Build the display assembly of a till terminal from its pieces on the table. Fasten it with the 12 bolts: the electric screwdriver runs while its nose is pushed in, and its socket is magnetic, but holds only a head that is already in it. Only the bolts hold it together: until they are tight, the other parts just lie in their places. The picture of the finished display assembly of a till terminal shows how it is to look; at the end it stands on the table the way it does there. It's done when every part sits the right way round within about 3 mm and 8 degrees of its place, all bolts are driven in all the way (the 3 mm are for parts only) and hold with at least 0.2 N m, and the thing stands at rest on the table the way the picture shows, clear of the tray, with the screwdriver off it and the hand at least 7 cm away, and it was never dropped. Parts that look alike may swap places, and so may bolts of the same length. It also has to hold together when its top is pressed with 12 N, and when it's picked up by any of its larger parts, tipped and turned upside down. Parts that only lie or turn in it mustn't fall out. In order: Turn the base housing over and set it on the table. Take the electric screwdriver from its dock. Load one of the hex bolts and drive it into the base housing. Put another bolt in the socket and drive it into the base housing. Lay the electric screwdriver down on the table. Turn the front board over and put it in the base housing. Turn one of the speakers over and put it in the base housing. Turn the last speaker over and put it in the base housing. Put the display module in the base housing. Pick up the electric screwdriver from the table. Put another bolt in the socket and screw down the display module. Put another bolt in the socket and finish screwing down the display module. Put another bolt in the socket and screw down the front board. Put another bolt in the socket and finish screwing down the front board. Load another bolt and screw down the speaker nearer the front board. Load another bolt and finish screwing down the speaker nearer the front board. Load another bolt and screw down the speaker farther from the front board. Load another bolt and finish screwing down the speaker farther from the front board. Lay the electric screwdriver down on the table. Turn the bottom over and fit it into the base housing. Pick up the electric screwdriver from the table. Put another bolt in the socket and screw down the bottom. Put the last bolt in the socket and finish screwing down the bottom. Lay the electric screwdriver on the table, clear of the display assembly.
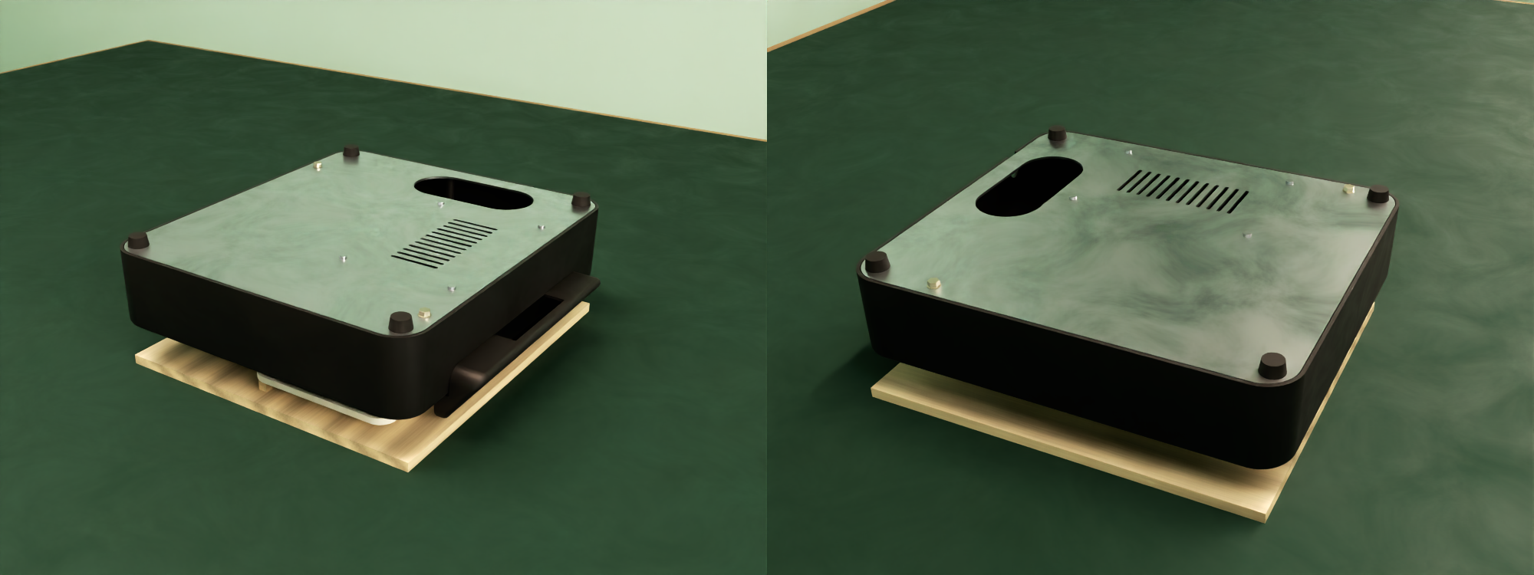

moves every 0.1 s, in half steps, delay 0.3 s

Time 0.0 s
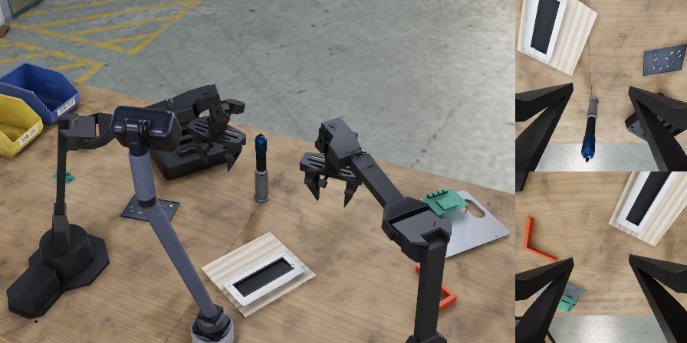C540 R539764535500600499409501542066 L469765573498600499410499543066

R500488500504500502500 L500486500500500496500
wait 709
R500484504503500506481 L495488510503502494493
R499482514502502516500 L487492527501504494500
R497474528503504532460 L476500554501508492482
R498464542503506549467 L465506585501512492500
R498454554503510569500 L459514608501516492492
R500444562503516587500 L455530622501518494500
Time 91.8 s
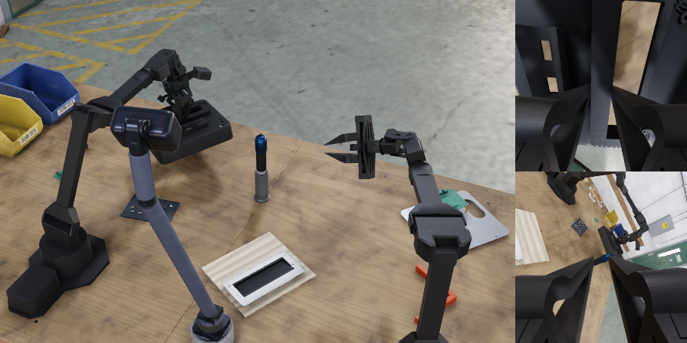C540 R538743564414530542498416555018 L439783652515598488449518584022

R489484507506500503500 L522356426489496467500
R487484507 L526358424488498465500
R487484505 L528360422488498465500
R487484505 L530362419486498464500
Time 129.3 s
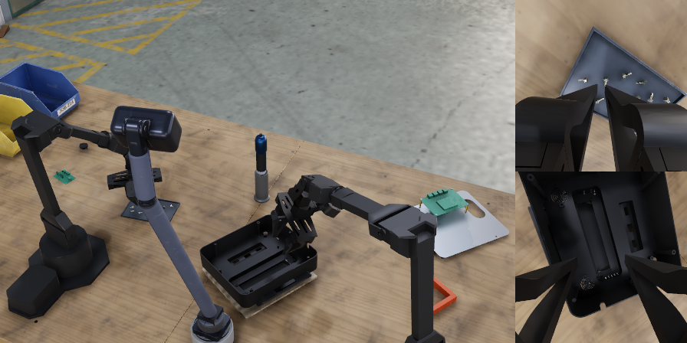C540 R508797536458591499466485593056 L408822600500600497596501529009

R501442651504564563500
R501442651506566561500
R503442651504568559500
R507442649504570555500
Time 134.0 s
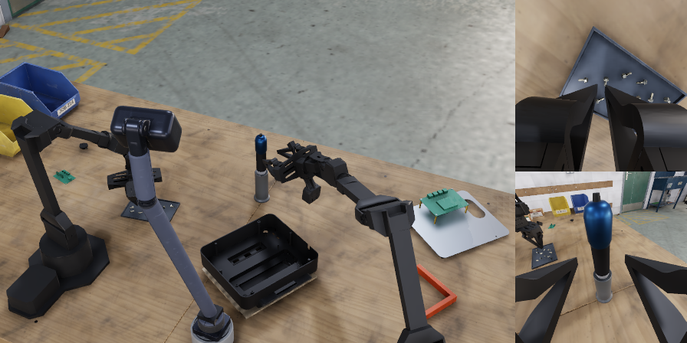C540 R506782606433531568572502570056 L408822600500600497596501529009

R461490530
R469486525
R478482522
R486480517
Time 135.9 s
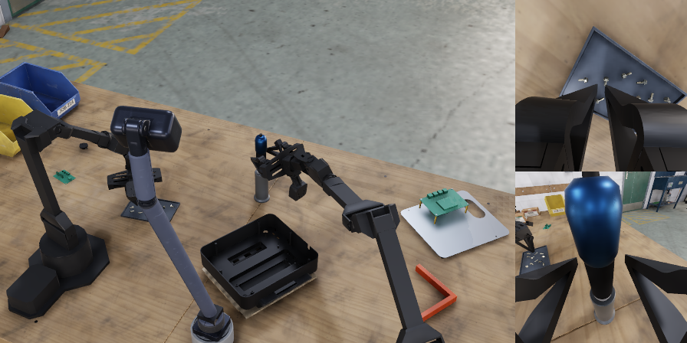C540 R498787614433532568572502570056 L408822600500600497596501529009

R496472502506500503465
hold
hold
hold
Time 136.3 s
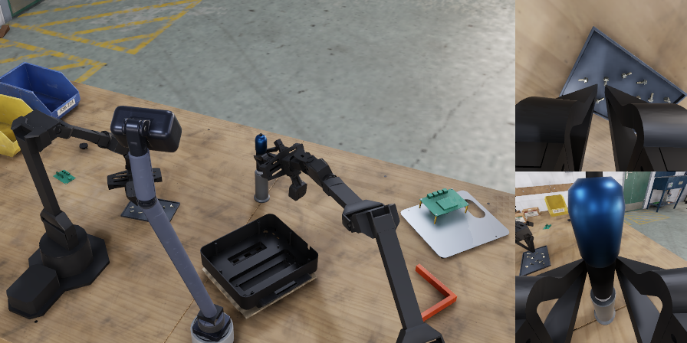C540 R497787614433531568572502570030 L408822600500600497596501529009

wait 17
R498460502506500503500
R496418500512500505500
R496380498515500508500
R498356496
R499334492517498508500
R501312488
R502286484521498506500
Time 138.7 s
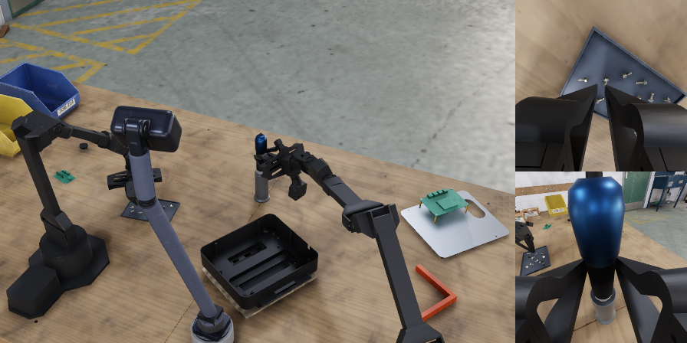C540 R497786615434532568572503569030 L408822600500600497596501529009

R504260480527500509500
R505244468531498509500
R510236445529488507500
R500462498506500503500 L504494504
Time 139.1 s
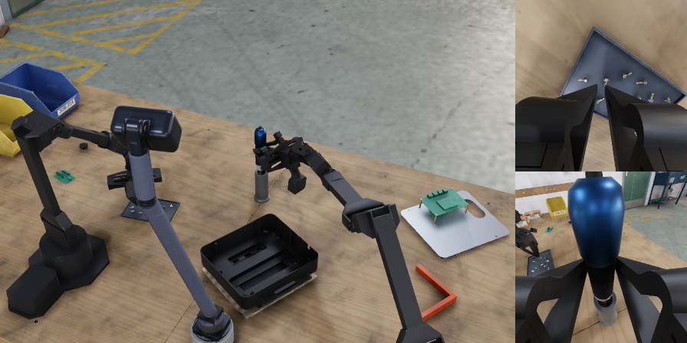C540 R497780615433534566572505570030 L408822600500600497596501529009

hold
hold
hold
L504494504502500498500
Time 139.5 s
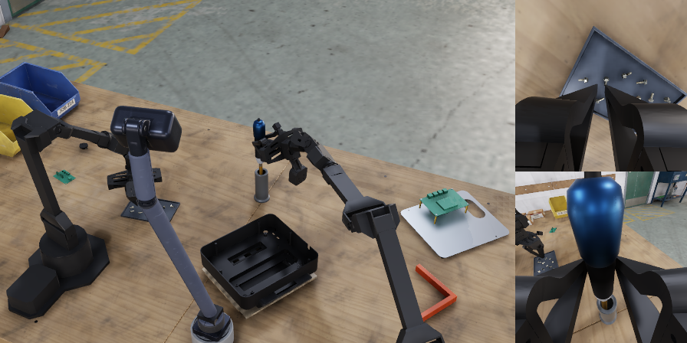C540 R496775614432536564569504572029 L408822600500600497596501529009

hold
hold
hold
hold
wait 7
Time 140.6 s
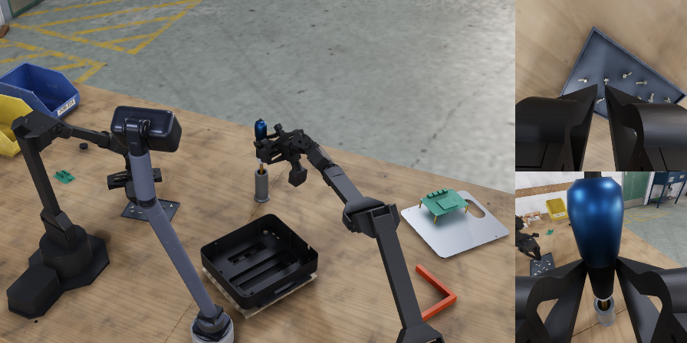C540 R497776615433535566572505570029 L408822600500600497596501529009

hold
hold
hold
hold
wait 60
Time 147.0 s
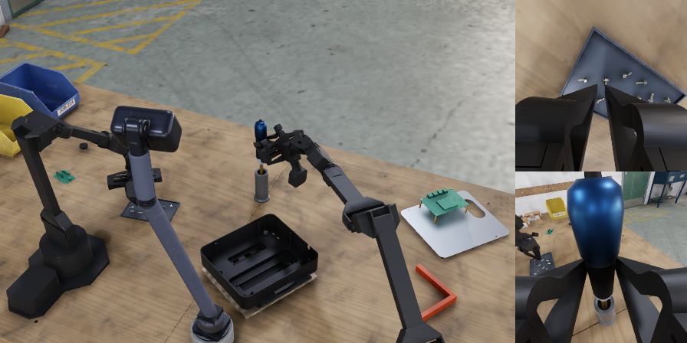C540 R497776615433535566572505570029 L408822600500600497596501529009

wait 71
R500448498510502505500
R499426494513504507500
R499404488517506508500
R498388484521506508500
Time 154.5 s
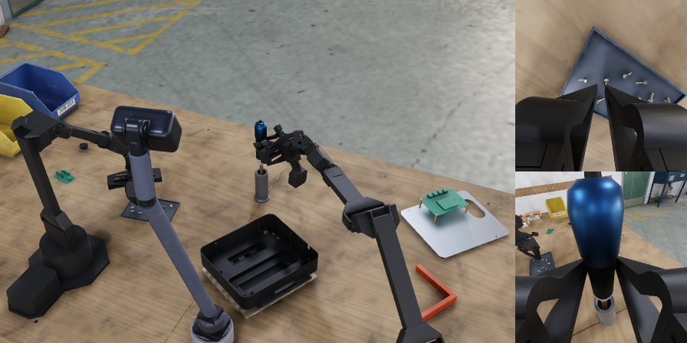C540 R497777615433535566572505570029 L408822600500600497596501529009

R498372482523506508500
R500352480525506511500
R500462500506500503500
hold
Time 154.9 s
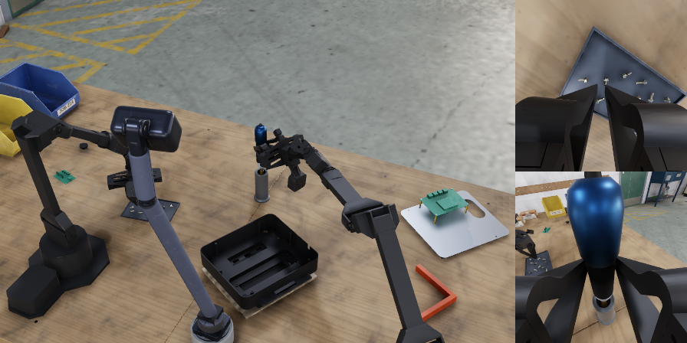C540 R497781615435535568573505568029 L408822600500600497596501529009

hold
hold
hold
hold
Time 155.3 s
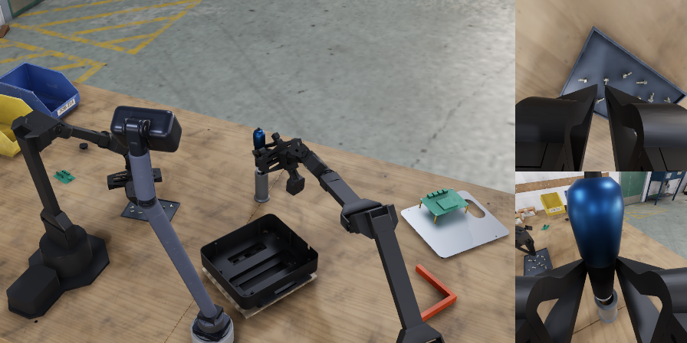C540 R496783614436537567573505568029 L408822600500600497596501529009

hold
hold
hold
hold
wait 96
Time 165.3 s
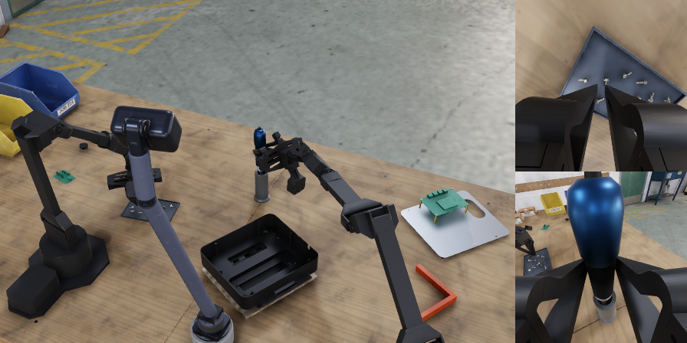C540 R497783615436537567573505568029 L408822600500600497596501529009

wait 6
R504444504510502505500
R505422507513500507500
R507404507517500508500
R508390505519500508500
R510390503517500508500
R506386499517500508500
R507382495519500508500
R507376493
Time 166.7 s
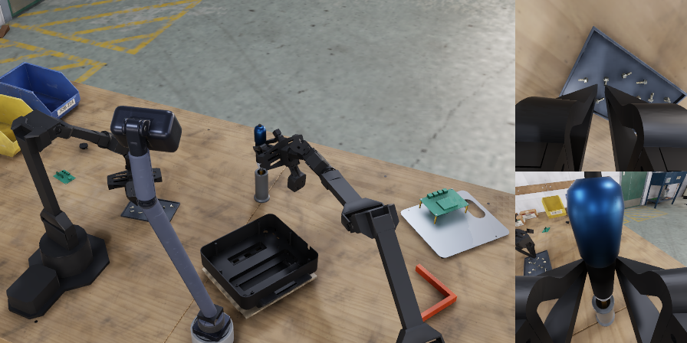C540 R497780616435535568573503568029 L408822600500600497596501529009

R507366491521502510500
R509360489521502510500
R509350487523502510500
R512340485523502510500
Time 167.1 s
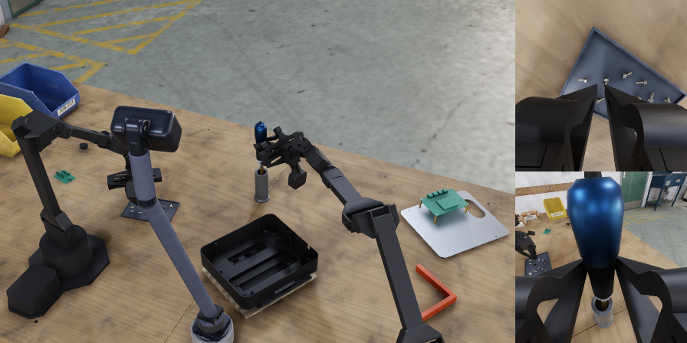C540 R497778616435534568573503569029 L408822600500600497596501529009

R512326481525502511500
R500462498506500503500
hold
hold
hold
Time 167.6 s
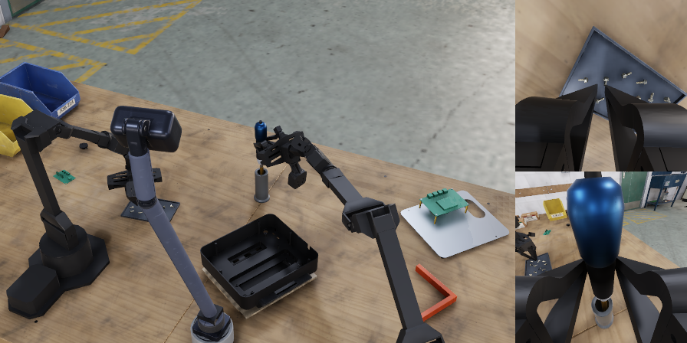C540 R498777616435533568573503568029 L408822600500600497596501529009

hold
hold
hold
hold
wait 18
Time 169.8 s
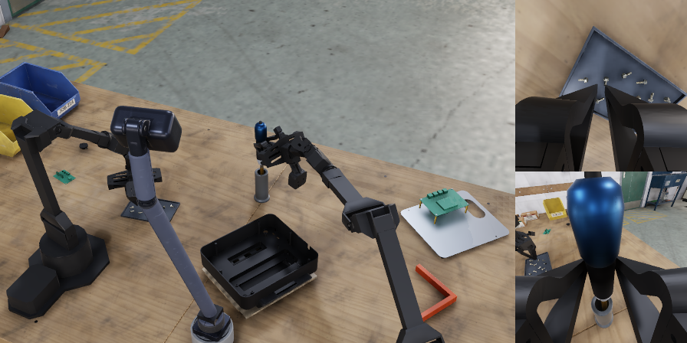C540 R497778616435534568573503569029 L408822600500600497596501529009

hold
hold
hold
hold
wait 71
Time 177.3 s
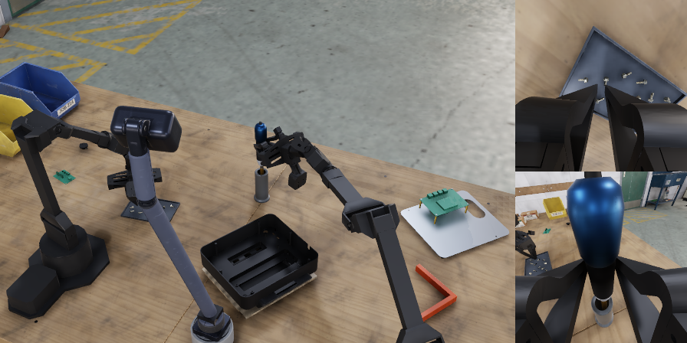C540 R497778616435534568573503569029 L408822600500600497596501529009

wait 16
R500452500
R502444500510500505500
R502434498512500505500
R502422498
R504414498513502507500
hold
R504412498
hold
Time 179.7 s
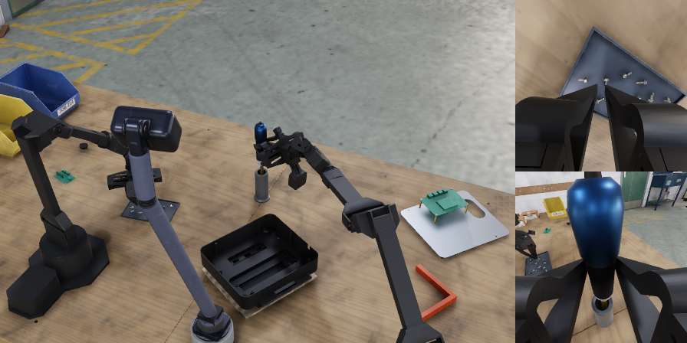C540 R497778616435534568572503569029 L408822600500600497596501529009

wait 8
R502410496
R502406496
R503402494515502508500
R503398494517500508500
hold
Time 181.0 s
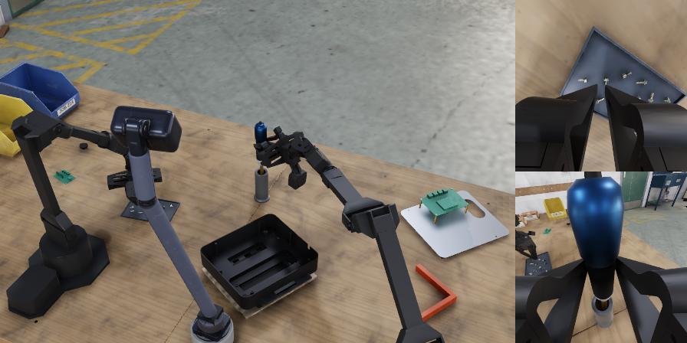C540 R497778616435534568573503569029 L408822600500600497596501529009

hold
hold
hold
R505402494
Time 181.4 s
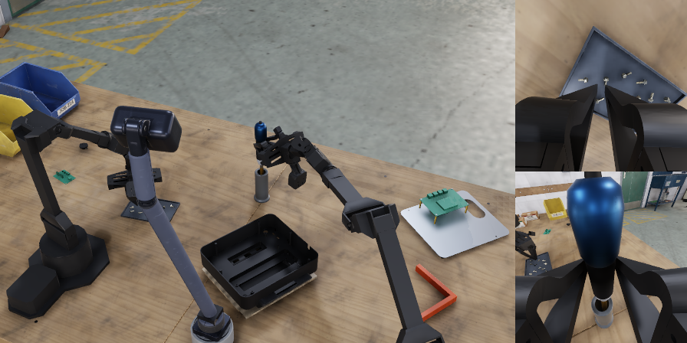C540 R497777616434533568572503569029 L408822600500600497596501529009

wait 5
R505402494
R505398494
R505396494
R505390492517502508500
R505386492
R505386492
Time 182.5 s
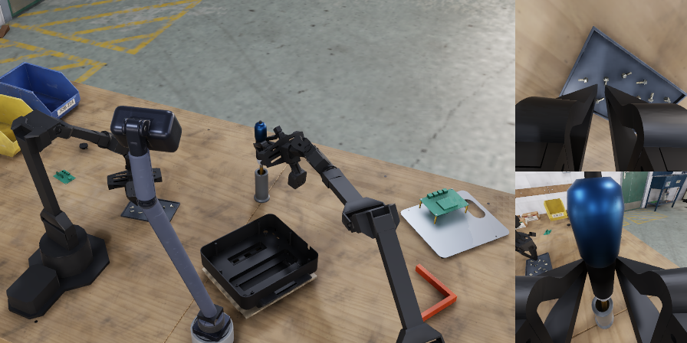C540 R497777616434533568573503569029 L408822600500600497596501529009

hold
hold
hold
hold
